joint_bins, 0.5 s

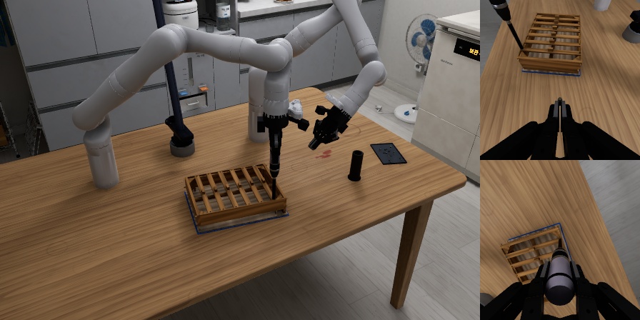R joints 44 50 2 41 -2 89 18, 527 106 245, 0 1 -100, 87 -50 0, 31. L joints -61 47 -49 104 -6 61 117, 422 343 157, -8 -68 -73, -99 12 0, 2. Camera 1466 -515 955, -74 39 -55, 48 88 -1

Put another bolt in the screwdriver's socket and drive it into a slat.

128 128 128 129 128 127 128 64 130 129 128 131 128 124 127 0
